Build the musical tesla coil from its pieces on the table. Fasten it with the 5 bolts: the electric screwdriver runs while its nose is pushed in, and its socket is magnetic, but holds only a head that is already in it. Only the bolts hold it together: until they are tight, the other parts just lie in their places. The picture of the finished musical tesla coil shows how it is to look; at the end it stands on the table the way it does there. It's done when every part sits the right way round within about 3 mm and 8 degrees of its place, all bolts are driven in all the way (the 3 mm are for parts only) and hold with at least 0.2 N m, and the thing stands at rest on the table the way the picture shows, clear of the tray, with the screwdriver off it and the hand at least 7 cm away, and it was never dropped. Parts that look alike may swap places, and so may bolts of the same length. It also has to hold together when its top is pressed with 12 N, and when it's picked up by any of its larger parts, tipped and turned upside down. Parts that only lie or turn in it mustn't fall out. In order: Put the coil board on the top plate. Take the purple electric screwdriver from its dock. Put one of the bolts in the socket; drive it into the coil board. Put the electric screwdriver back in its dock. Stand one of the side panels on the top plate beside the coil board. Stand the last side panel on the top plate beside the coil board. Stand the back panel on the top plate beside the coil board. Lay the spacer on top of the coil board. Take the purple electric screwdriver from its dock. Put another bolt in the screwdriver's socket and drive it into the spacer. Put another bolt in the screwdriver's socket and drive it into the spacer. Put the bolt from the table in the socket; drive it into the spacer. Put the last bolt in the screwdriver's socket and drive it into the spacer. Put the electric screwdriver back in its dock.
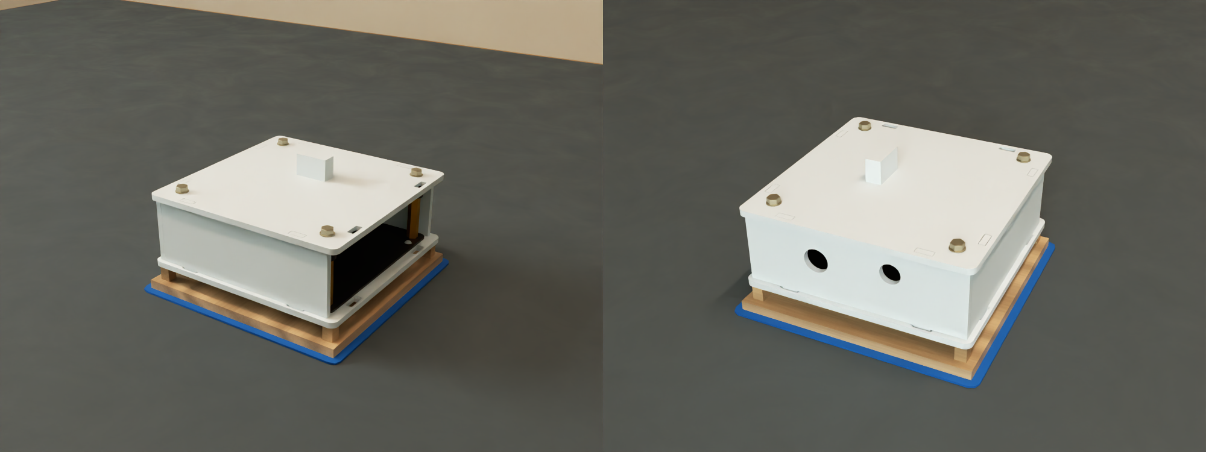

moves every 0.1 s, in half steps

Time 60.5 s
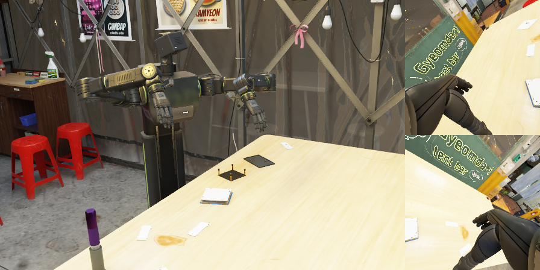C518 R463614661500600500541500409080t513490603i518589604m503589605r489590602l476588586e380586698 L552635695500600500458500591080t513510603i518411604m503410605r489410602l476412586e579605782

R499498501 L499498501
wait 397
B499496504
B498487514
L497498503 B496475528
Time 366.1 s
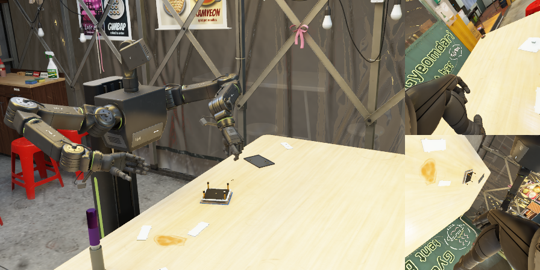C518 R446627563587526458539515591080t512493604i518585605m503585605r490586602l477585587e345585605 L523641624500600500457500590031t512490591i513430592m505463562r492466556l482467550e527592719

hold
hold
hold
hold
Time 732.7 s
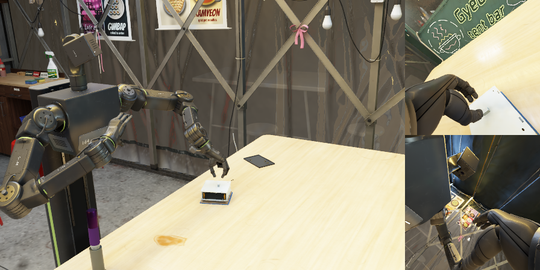C518 R426611623532540586512408538080t512489603i518589604m503590605r489590602l476588586e349642559 L513678672501600495402502521022t513478604i520444606m505443605r492466555l482467550e474618753

R457558398499546490500e357520543
R451560406492544491500
R449560413482542489500e373486542
R449556416468544483500
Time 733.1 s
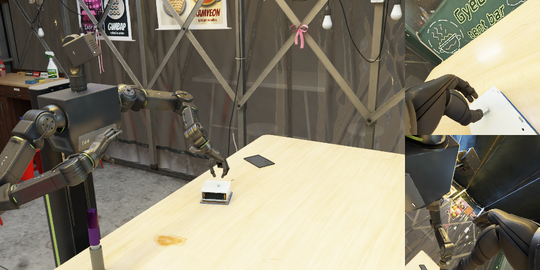C518 R419620607554541574516409539080t512489603i518589604m503590605r489590602l476588586e326644566 L513678672501600495402502521022t513478604i520444606m505443605r492466555l482467550e474618753

R453554415451546477500
R458550408435550468500
R461546400421550465500e416478548
R461540391409550464500e425478548
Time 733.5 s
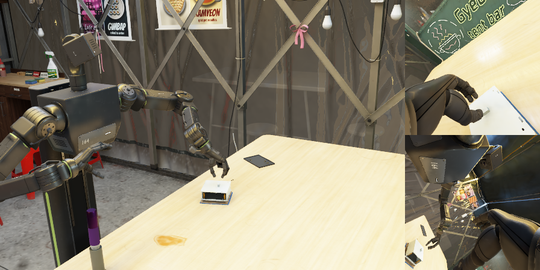C518 R413628591577549540515424564080t512489603i518589604m503590605r489590602l476588586e310641574 L512678672501600495402502521022t513478604i520444606m505443605r492466555l482467550e474618752

R458534388403546470500e432474547
R454526390402542474500e438474547
R448520395404538483500e443472545
R445514401411532490500e448472541
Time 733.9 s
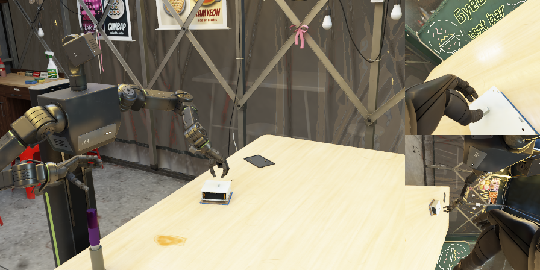C518 R407633573588547495525462589080t512489603i518589604m503590605r489590602l476588586e300637582 L512678672501600495402502521022t513478604i520444606m505443605r492466555l482467550e474618752

R444508410419528496500e453470538
R446502422428522499500e461470534
R453500435439518502500
R459498448449514504500e475478523
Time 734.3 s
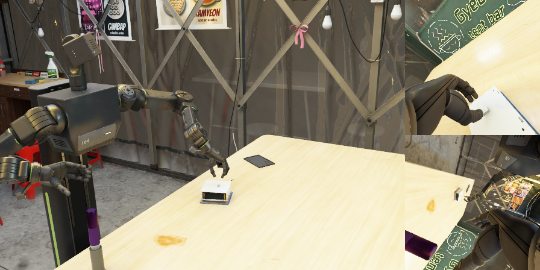C518 R399633560586539468536497593080t512489603i518589604m503590605r489590602l476588586e294633588 L513678672501600495402502521022t513478604i520444606m505443605r492466555l482467550e474618752

R467496462462510503500
R475496474473506503500
Re491490505
hold
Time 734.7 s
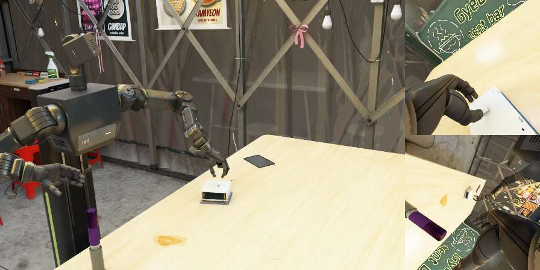C518 R395633555584535460539511591080t512489603i518589604m503590605r489590602l476588586e291631590 L512678672501600495402502521022t513478604i520444606m505443605r492466555l482467550e474618752

hold
hold
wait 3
R499506501t500509502i500492501m500495500r500494500l500496502
R499516501e503514509
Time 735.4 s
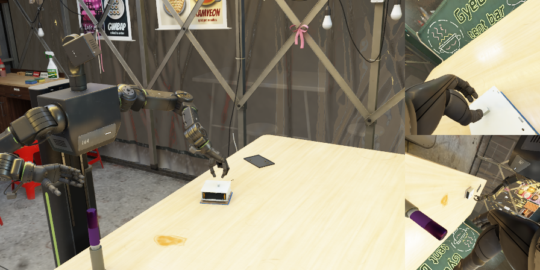C518 R395633555584535459539512591080t512489603i518589604m503590605r489590602l476588586e291630590 L513678672501600495402502521022t513478604i520444606m505443605r492466555l482467550e474618752

R499538501m500495500r500494500e508530517
R499564501t500503500i500498500m500495500r500495500
R500590500t500504500i500498500m500499500l501497502
R499608499t500505500i500497500m500499500
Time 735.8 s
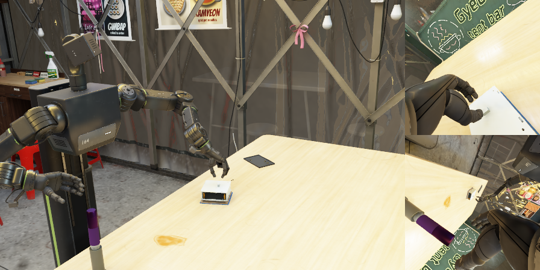C518 R395641555584535459539512591070t512499605i518580605m503583605r489582602l476584588e292635593 L513678672501600495402502521022t513478604i520444606m505443605r492466555l482467550e474618752

R497618500t500499500i500501500m500498500l500498501
R497624500i500501500
R496622501t500497500
R497616503
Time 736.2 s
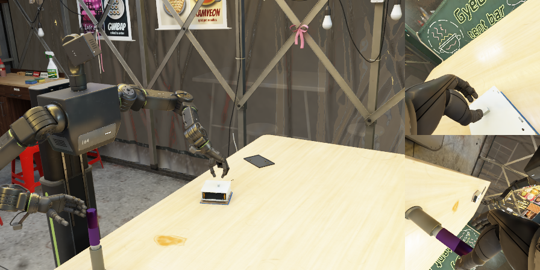C518 R395660554585535460539512591070t512498605i518580605m503581605r489581602l476582589e294641597 L513678672501600495402502521022t513478604i520444606m505443605r492466555l482467550e474618752

R498598504l501499500
R497572506
R497546506l501499501
R497524503
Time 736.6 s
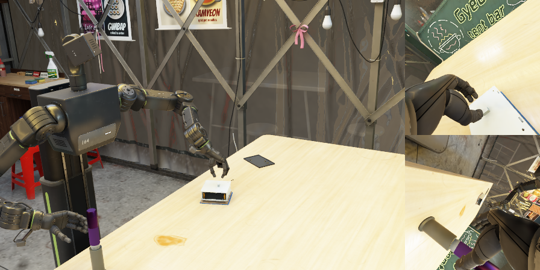C518 R395674555585535460539512591070t512498605i518580605m503581605r489581602l477581589e296645600 L513678672501600495402502521022t513478604i520444606m505443605r492466555l482467550e474618752

hold
Rl500501500
hold
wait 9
R507498499
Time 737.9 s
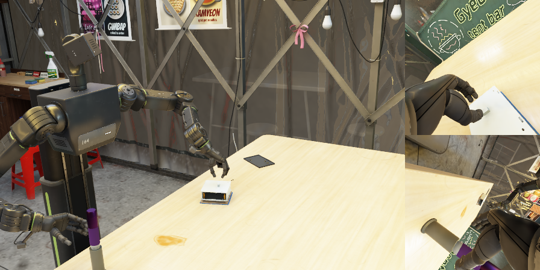C518 R395675555584535460539512591070t512498605i518580605m503581605r489581602l477581589e296646600 L513678672501600495402502521022t513478604i520444606m505443605r492466555l482467550e474618752

R516498493
R536498486
R553496481t500501500i500498500m500498500r500498500l500498501
R562496478t500502500m500499500r500496500
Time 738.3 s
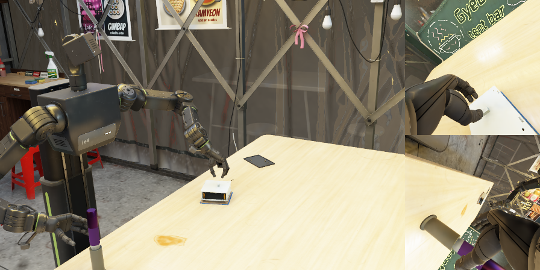C518 R400675553584535460539512591069t512498605i518580605m504580605r489581602l477581590e299647596 L512678672501600495402502521022t513478604i520444606m505443605r492466555l482467550e474618752

R563494477t501515501i500492501m500496500
R557496476t502532498i500483501m500491500e541514456
R553496478t503542492i500477499m500487499
R549498479t499491499i500504499m500501500
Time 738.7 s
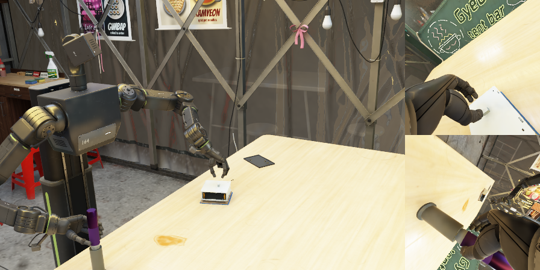C518 R409675549584535459539512591033t514522604i518564606m504572605r489577602l477579590e305648588 L513678672501600495402502521022t513478604i520444606m505443605r492466555l482467550e474618752

R546500482t499478500i500513499m500505500
R542500483t499472500i500515499
R529500487t500488499i500506499
R516498493t500498499i500501500
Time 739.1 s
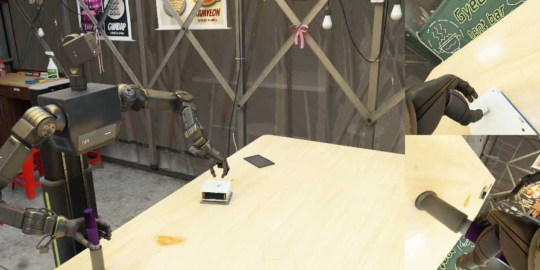C518 R416675546584535460539512591065t513499604i518578605m503576605r489577602l477579590e311650583 L513678672501600495402502521022t513478604i520444606m505443605r492466555l482467550e474618752

R506498497t500503500
hold
hold
hold
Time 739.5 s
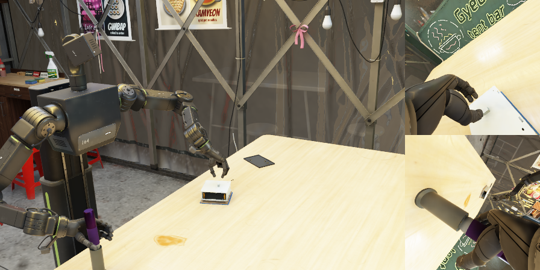C518 R417675545584535459539512591062t513502604i518577605m503577605r489577602l477579590e312650583 L513678672501600495402502521022t513478604i520444606m505443605r492466555l482467550e474618752

hold
Rt500502500i500499500m500499500r500498500l500499500
Rt500506500i500495500m500495500r500494500l500496501
hold
Rt500505500i500495500m500495500r500495500l500493501
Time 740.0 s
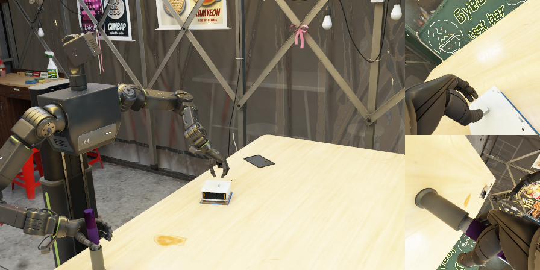C518 R417675545584535459539512591053t513507604i518573605m504572605r490572602l477575591e312650583 L513678672501600495402502521022t513478604i520444606m505443605r492466555l482467550e474618752

Rt500505500i500495500m500495500r500495500l500493501
Rt500505500i500495500m500495500r500495500l500494500
Rt500505500i500495500m500495500r500495500l500495500
Rt500504500i500495500m500495500r500495500l500496500
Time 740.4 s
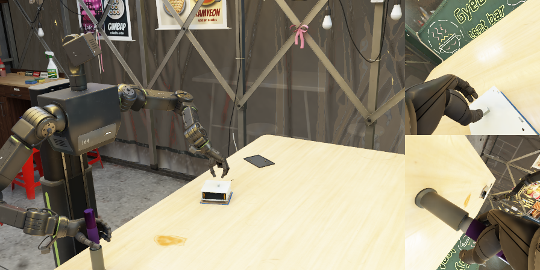C518 R417675545584535459539512591042t513512604i518567605m504567605r490566602l477567592e312650583 L513678672501600495402502521022t513478604i520444606m505443605r492466555l482467550e474618752

Rt500504500i500495500m500495500r500495500l500495500
Rt500504500i500495500m500495500r500495500l500495500
Rt500504500i500495500m500495500r500495500l500495500
Rt500504500i500495500m500495500r500495500l500495500
